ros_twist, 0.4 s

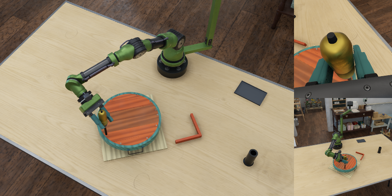R 381 -437 213, 75 43 -50, 50 -86 0, 40. Camera 1132 -463 1468, -54 15 -83, 28 96 -1

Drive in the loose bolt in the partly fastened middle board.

twist: {linear: {x: 0.001, y: -0.001, z: -0.020}, angular: {x: 0.00, y: 0.00, z: 0.00}}
gripper: {position: 0.000}
